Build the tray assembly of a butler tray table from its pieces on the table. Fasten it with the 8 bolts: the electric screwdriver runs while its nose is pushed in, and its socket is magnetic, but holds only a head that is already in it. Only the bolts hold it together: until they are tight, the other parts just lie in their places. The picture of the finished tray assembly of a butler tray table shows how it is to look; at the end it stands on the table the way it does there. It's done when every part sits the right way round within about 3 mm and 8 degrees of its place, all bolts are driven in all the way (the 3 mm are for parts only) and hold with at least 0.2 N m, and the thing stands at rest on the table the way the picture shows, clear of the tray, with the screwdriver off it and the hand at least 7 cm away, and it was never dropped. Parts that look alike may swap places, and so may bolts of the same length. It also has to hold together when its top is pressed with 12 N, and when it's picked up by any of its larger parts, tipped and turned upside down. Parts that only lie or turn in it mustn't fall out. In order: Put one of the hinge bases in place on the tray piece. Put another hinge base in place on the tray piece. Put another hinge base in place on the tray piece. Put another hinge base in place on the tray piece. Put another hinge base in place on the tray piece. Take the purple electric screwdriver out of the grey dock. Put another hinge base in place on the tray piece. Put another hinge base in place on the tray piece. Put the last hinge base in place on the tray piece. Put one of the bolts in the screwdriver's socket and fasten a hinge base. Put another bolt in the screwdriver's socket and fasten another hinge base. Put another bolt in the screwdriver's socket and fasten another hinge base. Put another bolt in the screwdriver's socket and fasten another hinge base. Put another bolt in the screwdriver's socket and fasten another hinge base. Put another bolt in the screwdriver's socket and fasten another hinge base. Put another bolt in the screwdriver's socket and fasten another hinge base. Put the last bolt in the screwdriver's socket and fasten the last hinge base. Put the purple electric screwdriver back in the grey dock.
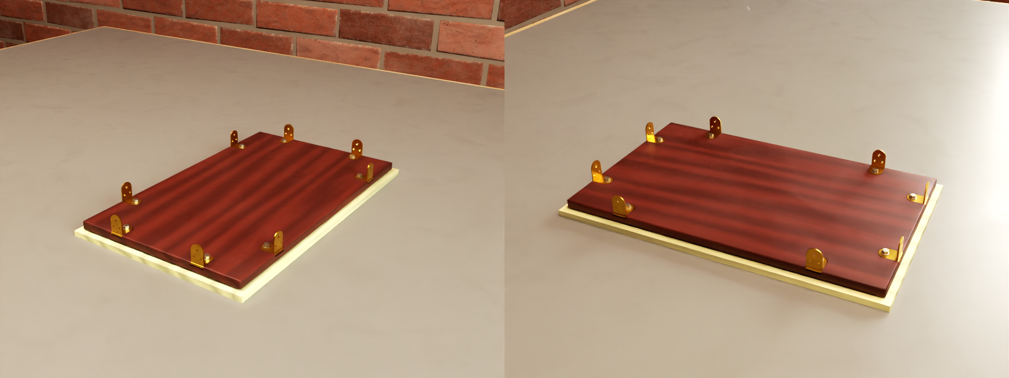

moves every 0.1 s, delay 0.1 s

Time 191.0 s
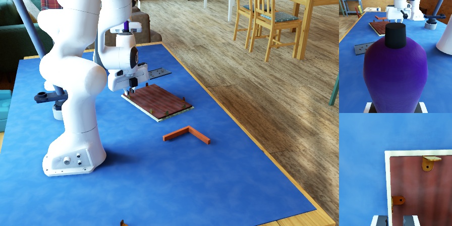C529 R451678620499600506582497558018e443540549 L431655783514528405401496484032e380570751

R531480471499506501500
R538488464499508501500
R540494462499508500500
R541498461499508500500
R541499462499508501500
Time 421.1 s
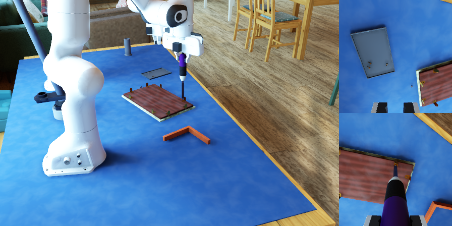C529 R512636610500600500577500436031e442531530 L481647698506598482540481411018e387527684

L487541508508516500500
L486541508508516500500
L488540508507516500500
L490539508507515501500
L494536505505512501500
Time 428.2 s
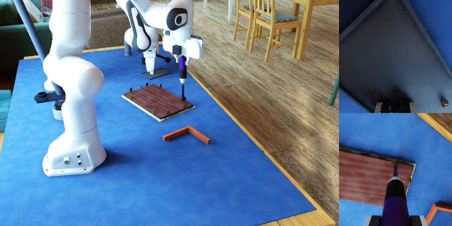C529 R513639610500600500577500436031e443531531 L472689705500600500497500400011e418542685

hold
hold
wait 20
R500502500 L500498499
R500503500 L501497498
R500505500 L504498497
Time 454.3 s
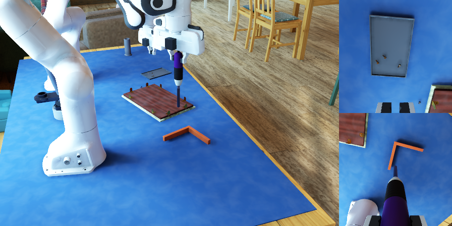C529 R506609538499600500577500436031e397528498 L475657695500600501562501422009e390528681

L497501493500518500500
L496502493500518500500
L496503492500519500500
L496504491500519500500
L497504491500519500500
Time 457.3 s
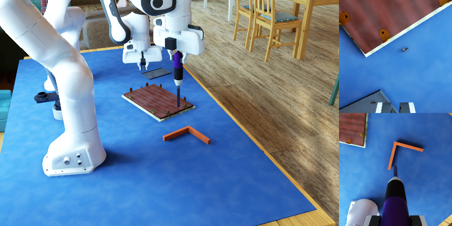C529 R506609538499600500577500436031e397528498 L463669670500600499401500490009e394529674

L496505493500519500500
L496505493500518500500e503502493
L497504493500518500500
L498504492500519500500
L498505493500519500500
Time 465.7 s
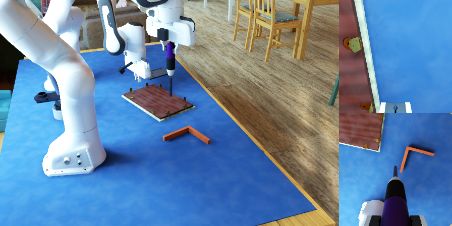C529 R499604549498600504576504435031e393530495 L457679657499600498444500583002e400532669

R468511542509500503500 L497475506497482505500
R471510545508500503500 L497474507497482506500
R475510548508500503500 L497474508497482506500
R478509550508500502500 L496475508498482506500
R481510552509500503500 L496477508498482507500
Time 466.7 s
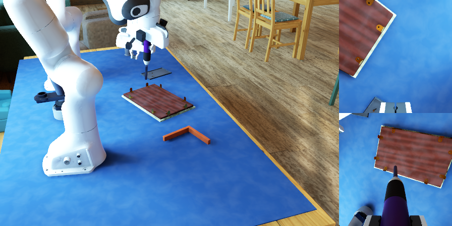C529 R475616603489594532575529440031e408525503 L453651666483597484405488527002e372524682

R501510554509500502500 L496476508500483508500e484500508
R501508552508500502500 L497475508500483508500
R499506547507501501500 L497476509500483509500
R498505539505501501500 L497477509501484509500
R497503529504500501500 L497478509501484509500
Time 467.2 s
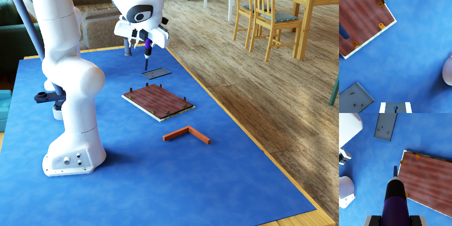C529 R474621631486588545573540445031e425526521 L450638670475594477404473495002e362525686

R497503520 L496477509501483509500
R498501512 L496476509502483510500
R498500505 L496476508502484510500
R500499502 L496477508502485510500
L497476508502484510500
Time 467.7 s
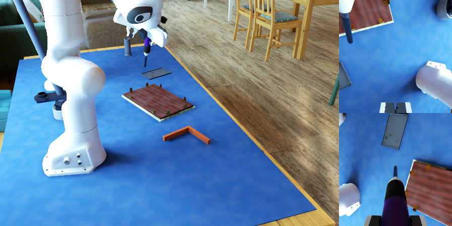C529 R473623641485587547573542446031e429527527 L448625675468590471416459465002e357525686

L497477509503484511500
L497478510503485511500
L500481512503485511500
L504485514503485511500
L509498510503486512500
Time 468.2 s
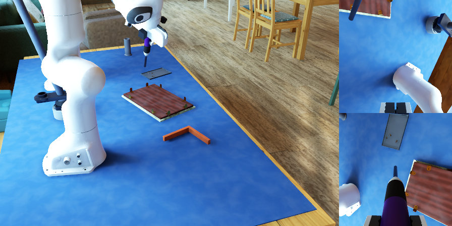C529 R473623641485587547573542446031e429527527 L447613680461585465439448440002e356525685

L512512505504486512500
L512522500504486512500
L510525498504486511500
L509525496505486511500
L509524496505486511500
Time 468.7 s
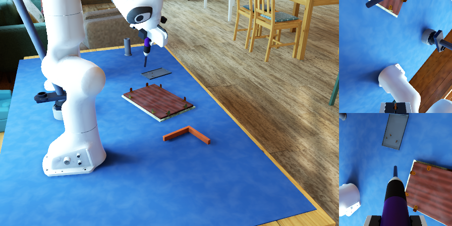C529 R473623641485587547573542446031e429527527 L451618683454579460467443425002e371525684

L510522495505486512500
L510522495505486512500
L510523495505487512500
L510524496505488512500
L509524495506488512500
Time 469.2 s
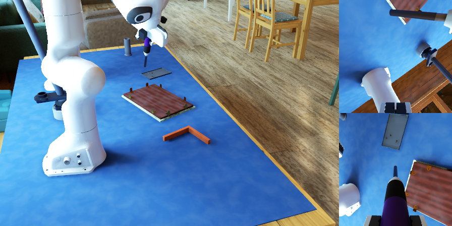C529 R473623641485587547573542446031e429527527 L457632680447572454505448415002e388527684

L509524495506488512500
L509524495506488513500
L509524495506488513500
L509523495506488513500
L508523495507489513500
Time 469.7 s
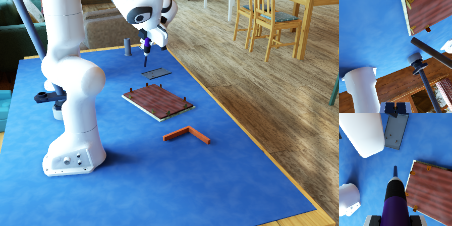C529 R473623641485587547573542446031e429527527 L462645677442564449536464414002e404533683

L508522496507489514500
L508521497507490514500
L507522496507490514500
L507523494507490514500
L506523493507491513500
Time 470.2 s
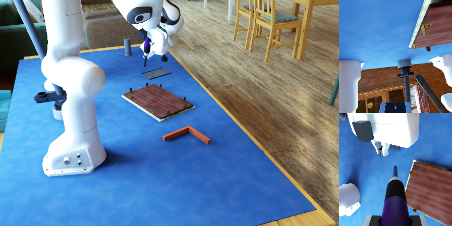C529 R473623641485587547573542446031e429527527 L466655675438556446557485419002e419542682

L505523492507492513500
L502520488505493510500
L500516485503495507500e510511492
L498508486
L495503490501500501500
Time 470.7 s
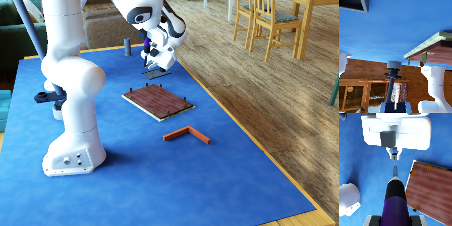C529 R473623641485587547573542446031e429527527 L469668669434548442570510429002e428551680

L496499495
hold
hold
L500500499
hold
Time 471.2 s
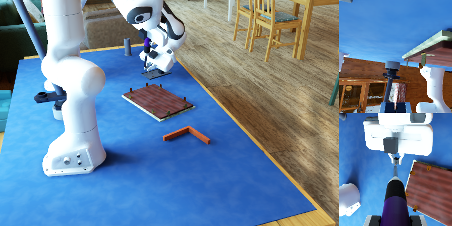C529 R473623641485587547573542446031e429527527 L467668666434548442570511429002e428551678

hold
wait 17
L499498498
L498496495
L498495495
L499496497
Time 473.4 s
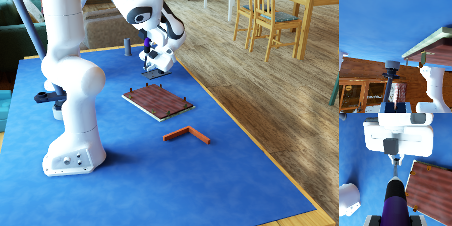C529 R473623641485587547573542446031e429527527 L467668666434548442570511429002e427550678

L500496499
L501497499
L501498499501499501500
L501499499501499502500
L501499499504499504500
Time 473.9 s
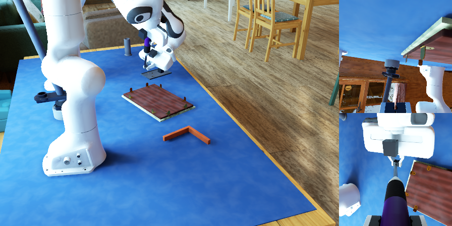C529 R473623641485587548573542446031e429527527 L467666664434548442570512430002e426549678

L500499500507498507500
L499498500509496509500
L498498501510495511500
L498497501510496512500
L499496500509497511500
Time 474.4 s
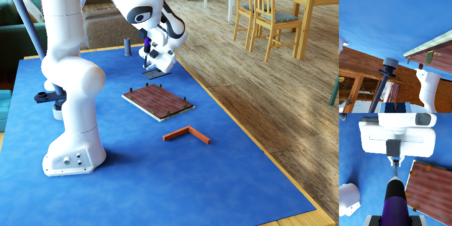C529 R473622641485587547573542446031e429527527 L466665665431546445571531437002e427550677

L500495499506498506500
L500496498
L501496497
L501496497
hold
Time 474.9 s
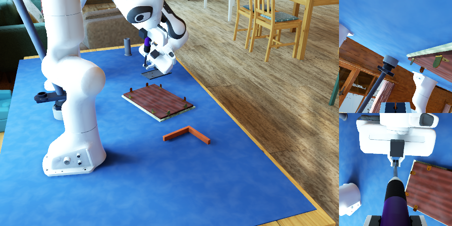C529 R473622641484586548573543447031e429527527 L466664665428545447569544443002e428551676

L500498498
L500500498
L500501499
L499502500
hold
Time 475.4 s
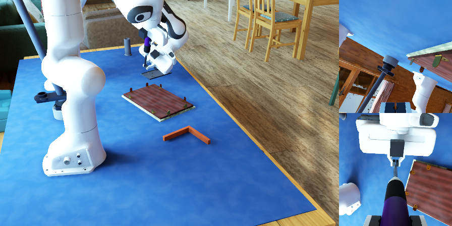C529 R473622641484587547573542446031e429527527 L466664664428545447569544443002e428551676

hold
L500500499
hold
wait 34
L500500499499500500515
L500500499499500500508
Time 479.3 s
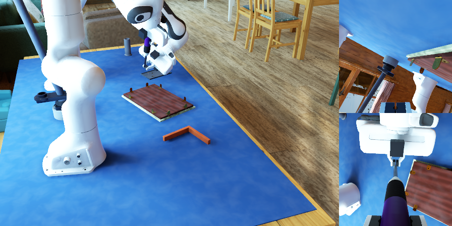C529 R473623641484587547573542446031e429527527 L466665665428545447569544442002e428551676

hold
hold
R500498500 L501499501
R501494498 L504499505
R499491495499500499500 L508497511501499500500
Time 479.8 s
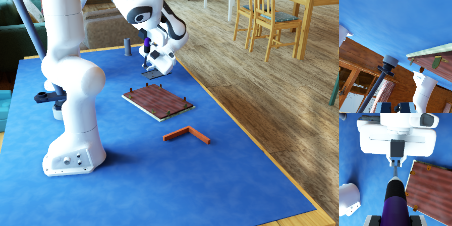C529 R473622641485587547573542446031e429527527 L466665665428544447569543442010e428551676

R494489488496500498500 L513489517502499499500
R486491482492500498500 L516478519505499496500
R480498479488500496500 L515465518509498493500
R475505479485500495500 L512454514513498490500
R472510480484500495500 L510448510514497489500
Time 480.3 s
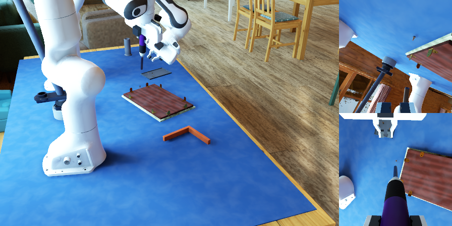C529 R466620633490593534575530441031e423525521 L473653673433555450574544449010e424547678

R473512482484499495500 L506448510514497489500
R475515483484499495500 L499451515514497489500
R479518485485500496500 L492462520514496489500
R485522488488500497500 L481491526513496488500
R491523492492499498500 L474520528513496488500
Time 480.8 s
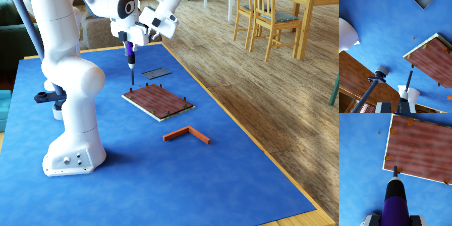C529 R453628624499600506576505435031e419525519 L473630682451579463586538465010e399531681

R496520496496499499500 L474537527513495489500
R499515499 L480543525513495488500
R501507500 L488546524513495487500
R501502501 L498547522513496487500
L508547521513495487500
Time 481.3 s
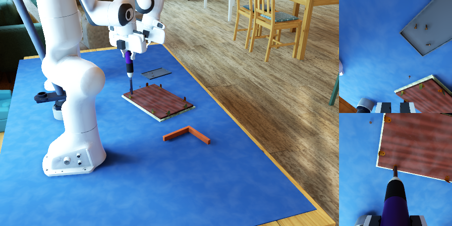C529 R452636623500600501577500436031e422526524 L463650696473594479595523481010e386527684

R500499500 L515547519512495487500
L519546517511495487500
L519544515510495488500
L514540511508496491500
L508535508506498494500e536521492
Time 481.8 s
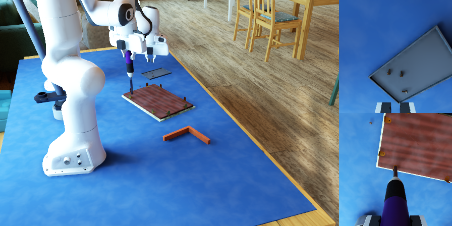C529 R452636623500600501577500436031e422526524 L471672704494600495600506492010e404533681

L504528504504499496500
L501520501
L500512501
L500506500
hold
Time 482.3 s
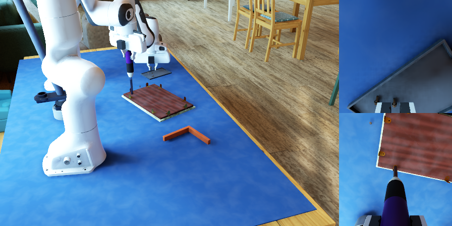C529 R452636623500600501577500436031e422526524 L473684706500600500600500495010e416540679

hold
L500501500
hold
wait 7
R500500500 L499501500
R499502499 L499503501500498500500
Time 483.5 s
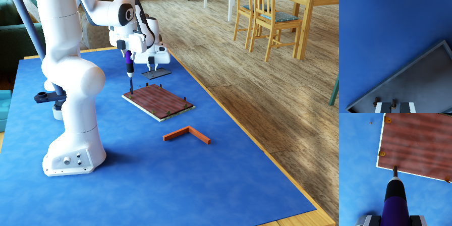C529 R452636623500600501577500436031e423526524 L474685706500600500600500495010e417541679

R499502498 L499506501
R499501499 L499507500
R500501500 L499506500
L500504500
R500501500 L500503500
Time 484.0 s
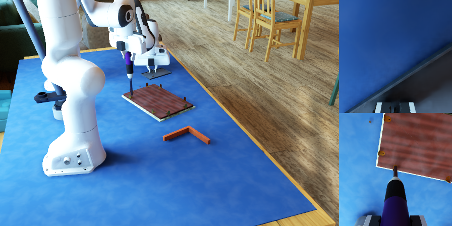C529 R452637622500600501577500436031e423526524 L473688706500600500600500496010e419542680

R500501500 L500502499
R500502499 L499501500
hold
R500500500
L500500500500500500490
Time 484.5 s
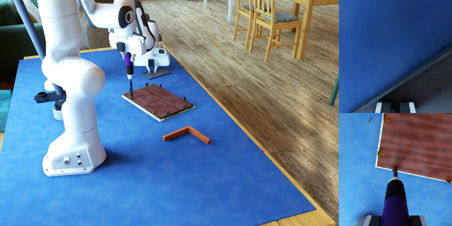C529 R452638622500600501577500436031e423526524 L473689706500600500600500496010e420543680

hold
hold
hold
hold
hold
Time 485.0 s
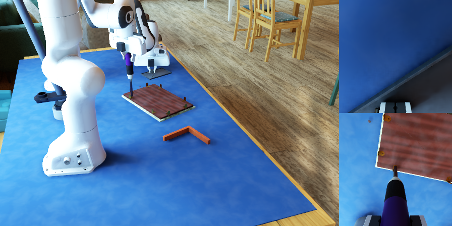C529 R452638622500600501577500436031e423526524 L473689706500600500600500496002e420543680

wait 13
R500500500
hold
R500501499
R500501500
R500501500
hold
R500500500
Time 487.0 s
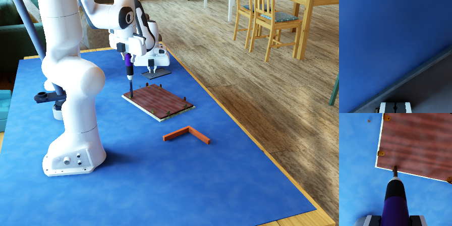C529 R452639622500600501577500436031e423526525 L473689706500600500600500496002e420543680

hold
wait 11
R500500500
R501501500
hold
hold
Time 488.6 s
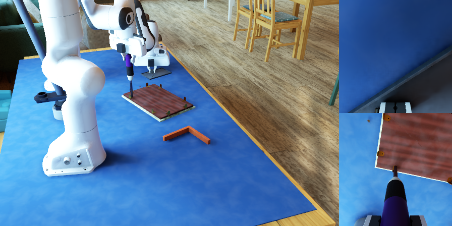C529 R452640622500600501577500436031e424526525 L473689706500600500600500496002e420543680

R500499501
hold
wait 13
R500498500 L500499500
R500494500 L501496500
R501487500 L501490500
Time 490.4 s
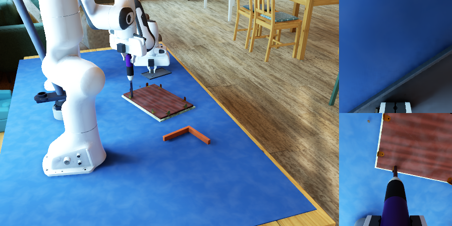C529 R452640622500600501577500436031e424526525 L473689706500600500600500496002e420543680

R504477499502500501500 L501482499498499500500
R510471498505500502500 L502475496496497500500
R523472494510500503500 L505473491492494499500
R536479491514500504500 L508476486488491499500
R543486495517501506500 L511482482486489499500
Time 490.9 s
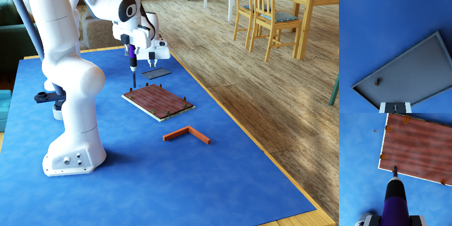C529 R457629621498600509577508437031e419525518 L474679704501600494600499501002e411537680

R542490505517501506500 L513487478485489499500
R529492523517501505500 L512492476485490500500
R514492539516501504500 L511494475485490500500
R503493542513500503500 L505496474485490501500
R499495536510500502500 L498496474484490501500
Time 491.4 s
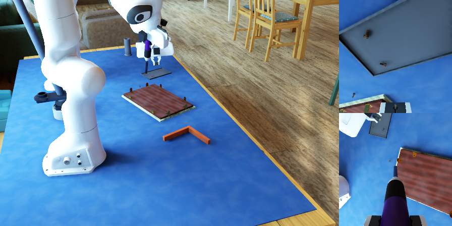C529 R474623631487590542574537444031e424525520 L480672691506594467597502523002e407535682

R496498527506500501500 L490495476484490502500
R495500518 L484494480485490503500
R496500511 L480495483485491503500
R498500506 L477496486484491503500
L478498486484492504500
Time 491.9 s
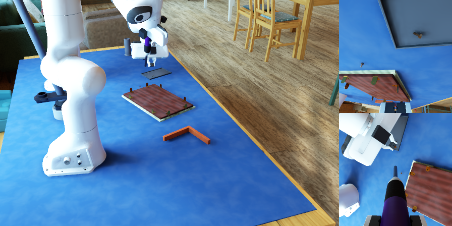C529 R473622642486587548574541447031e429527527 L473669680510582444591515538002e403533683

R499500501501500501500 L480498484486493504500
L483498481489494504500
R500499500 L488497480491496503500
L495497483495498502500
L499499487
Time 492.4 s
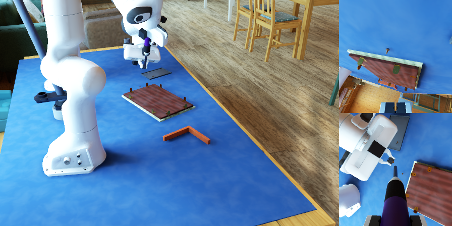C529 R473623642485586548573542447031e429527527 L464668671512570430586528543002e400531684

L501500492499500500500
L501501496
L501500498
hold
hold
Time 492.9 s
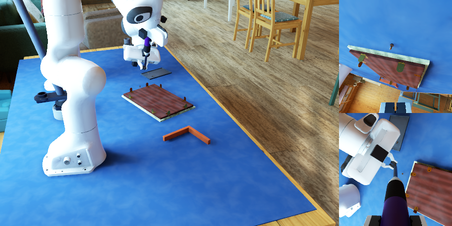C529 R473623642485586548573542447031e429527527 L464668667512568428585530543002e401531683

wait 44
L500499500
L500496499
L501495498
L501495498
L501496498
hold
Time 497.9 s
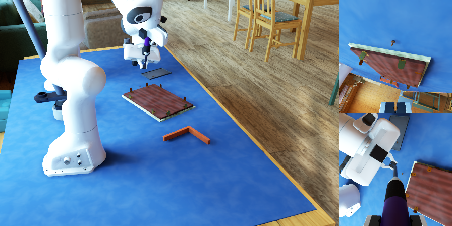C529 R473623642485586548573542447031e429527527 L464666666512569428585530543002e399531683

L500498499
L500499499500500499500
L500499499501502497500
L499499500502504493500
L500499500503506490500
